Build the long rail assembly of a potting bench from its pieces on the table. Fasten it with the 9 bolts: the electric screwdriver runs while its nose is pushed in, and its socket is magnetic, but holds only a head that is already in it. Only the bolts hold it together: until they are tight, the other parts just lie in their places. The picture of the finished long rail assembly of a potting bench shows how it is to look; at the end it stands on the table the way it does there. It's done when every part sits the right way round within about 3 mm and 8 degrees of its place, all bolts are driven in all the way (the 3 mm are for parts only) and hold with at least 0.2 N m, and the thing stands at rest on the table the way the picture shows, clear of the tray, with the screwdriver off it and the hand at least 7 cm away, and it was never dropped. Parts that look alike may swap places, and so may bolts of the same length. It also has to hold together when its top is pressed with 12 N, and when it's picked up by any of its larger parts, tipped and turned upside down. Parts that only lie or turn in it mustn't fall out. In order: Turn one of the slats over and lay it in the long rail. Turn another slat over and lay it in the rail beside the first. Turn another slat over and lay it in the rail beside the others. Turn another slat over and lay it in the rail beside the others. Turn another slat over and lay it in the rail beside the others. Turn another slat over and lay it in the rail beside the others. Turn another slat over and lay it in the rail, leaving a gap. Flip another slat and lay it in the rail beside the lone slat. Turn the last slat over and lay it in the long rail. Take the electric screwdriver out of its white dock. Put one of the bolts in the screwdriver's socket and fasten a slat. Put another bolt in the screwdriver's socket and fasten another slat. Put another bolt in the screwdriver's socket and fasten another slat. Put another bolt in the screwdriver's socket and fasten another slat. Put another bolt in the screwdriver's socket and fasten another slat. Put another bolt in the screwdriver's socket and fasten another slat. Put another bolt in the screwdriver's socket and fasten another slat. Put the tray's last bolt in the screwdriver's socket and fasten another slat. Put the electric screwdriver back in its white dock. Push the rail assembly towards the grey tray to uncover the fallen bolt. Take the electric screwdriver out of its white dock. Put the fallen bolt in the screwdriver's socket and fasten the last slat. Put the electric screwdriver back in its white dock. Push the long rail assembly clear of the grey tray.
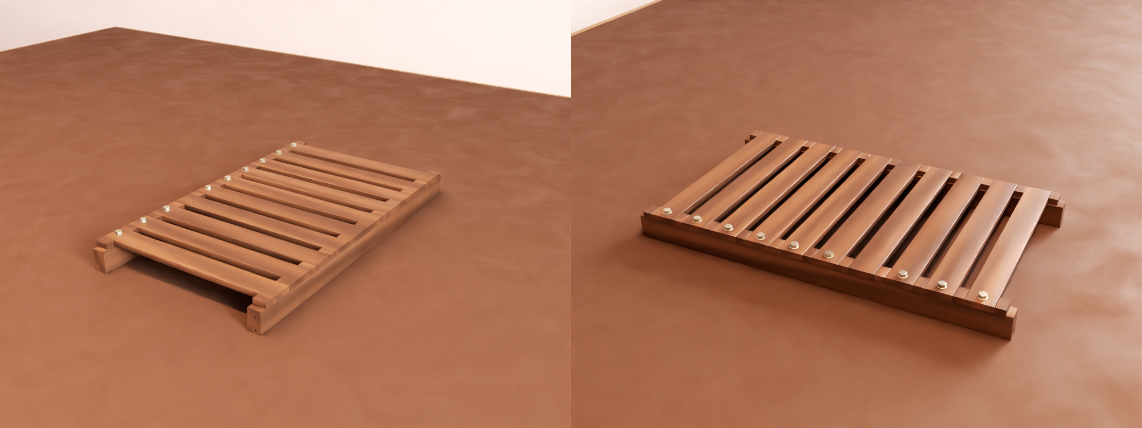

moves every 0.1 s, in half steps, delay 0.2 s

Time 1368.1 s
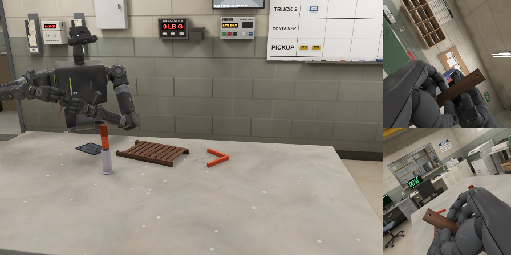C518 R346587643591528530538473411007t517531606i518563607m506545563r490543556l478542551e226594672 L340590633413459472458532585007t518469606i518438609m506455563r490457556l478458551e405647733

Rt500498500i500502500
Rt500497500i500503499
Rt500496500i500504500
Rt500495501i499505500m500499505r500500503l500500502
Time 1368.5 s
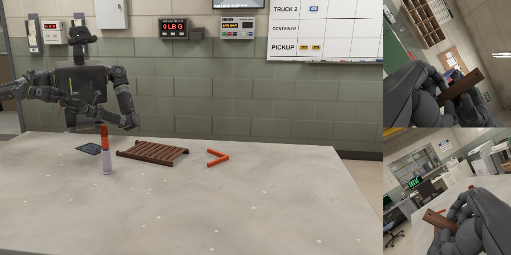C518 R346587642591528530538473412009t517530606i518563608m506545563r490543556l478542551e226594672 L340590633413459472458532585007t518469606i518438609m506455563r490457556l478458551e405647733

Rt500496500m500500506r500497506l500499504
Rm500500506r500499504l501497504
Ri500501500m500500506r500498506l501498505
R492494499m500499505r500499505l500500503 L504500504
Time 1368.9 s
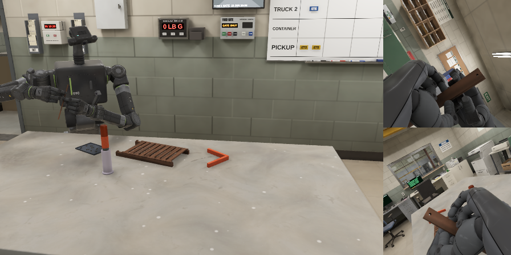C518 R346587643591528530538473412016t517525607i517569607m506544567r490542559l478541553e226594672 L340590633413459472458532585007t518469606i518438609m506455563r490457556l478458551e405647733

R475490493r500499503l500500503 L507502505
R461488487r500500502 L511502505t499497498
R459486485m500500501 L513500508
R469490488498500502500l500500501 L515502508498502496500e507504507
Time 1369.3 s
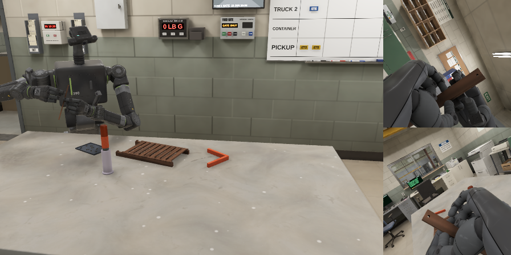C518 R343586642591528530538473411018t517524606i517570607m506543573r490540565l478540558e224595673 L340590633413459472458532585007t518469606i518438609m506455563r490457556l478458551e404648734

R484494496498498504500 L515504510497506492500e507504507
R492498501495496507500 L517510512494510483500
R492498503493496509500 L520516514489514475500
R489498505490496513500 L524518517487516470500e516496504
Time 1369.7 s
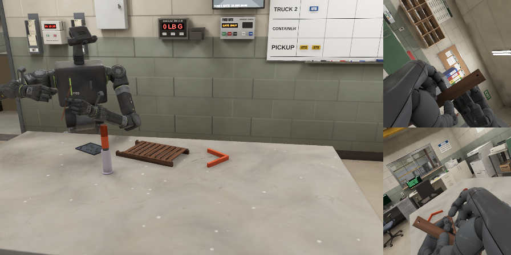C518 R337585639591530530539473412018t517524606i517570607m506543574r490540566l478539559e222596676 L343592634411462474461534586007t517469606i518438609m506455563r490457556l478458551e405649735

R487498505488494515500 L524516519487518470500
R486500502488492517500 L524514519488518468500
R486502502488492517500 L524518519488518468500
R485502504486494516500 L524514519488518468500
